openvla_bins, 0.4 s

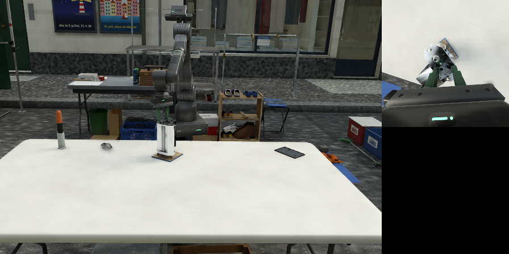R -150 -43 1864, 4 96 27, -89 16 -42, 34. Base. Camera 1518, 2 -95 -31

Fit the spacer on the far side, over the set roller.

130 129 126 139 123 144 55 128 128 128
